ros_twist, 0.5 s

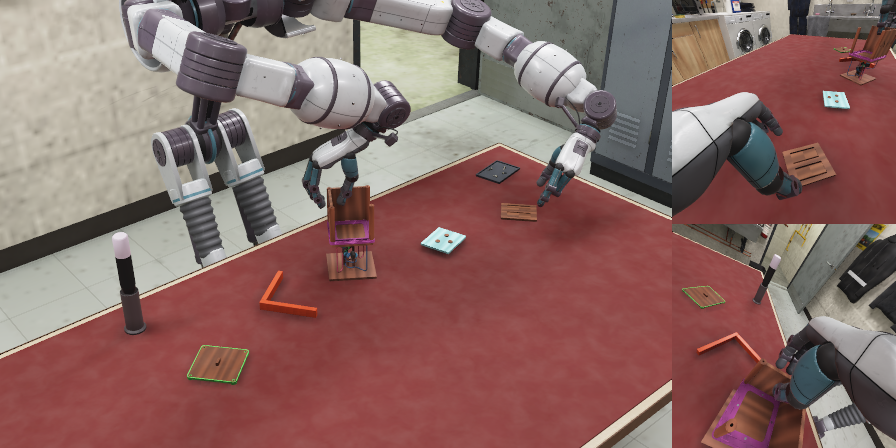R 515 -46 193, -4 -5 -100, -55 -83 7, 26, tips 21 35 153, 34 81 154, 9 81 155. L 674 525 74, -38 -32 -87, -65 76 1, 55, tips 21 -6 153, 21 -110 155, 8 -54 93. Base. Camera 1909 -1136 1180, -67 53 -51, 63 78 -2

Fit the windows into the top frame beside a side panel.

right_twist: {linear: {x: -0.002, y: -0.001, z: 0.105}, angular: {x: 0.00, y: 0.00, z: 0.00}}
right_gripper: {position: 0.026}
right_thumb: {thumb_x: 0.000, thumb_y: 0.000, thumb_z: 0.000}
right_index: {index_x: 0.000, index_y: 0.000, index_z: 0.000}
right_middle: {middle_x: 0.000, middle_y: 0.000, middle_z: 0.000}
left_twist: {linear: {x: -0.066, y: -0.055, z: -0.060}, angular: {x: -0.01, y: 0.00, z: 0.00}}
left_gripper: {position: 0.056}
left_thumb: {thumb_x: 0.000, thumb_y: 0.000, thumb_z: 0.000}
left_index: {index_x: 0.000, index_y: 0.000, index_z: 0.000}
left_middle: {middle_x: 0.000, middle_y: 0.000, middle_z: 0.000}
cmd_vel: {linear: {x: 0.000, y: 0.000}, angular: {z: 0.000}}
